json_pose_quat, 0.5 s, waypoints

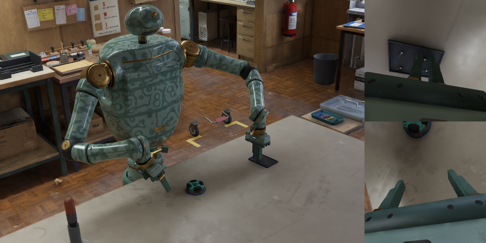R 431 -199 864, 0 42 -91, 100 1 0, 90. L 433 337 784, -1 0 -100, -100 -4 1, 13. Base. Camera 1682 -1003 1797, -73 54 -41, 61 79 -4
{"right": {"position": [0.431, -0.199, 0.864], "rotation": [0.154, -0.688, -0.693, -0.152], "gripper": 0.090}, "left": {"position": [0.433, 0.337, 0.784], "rotation": [0.003, 0.720, -0.694, -0.002], "gripper": 0.013}, "base": [0.000, 0.000, 0.000]}

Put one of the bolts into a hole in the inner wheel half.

{"left": {"position": [0.433, 0.337, 0.777], "rotation": [0.003, 0.726, -0.688, -0.002]}}
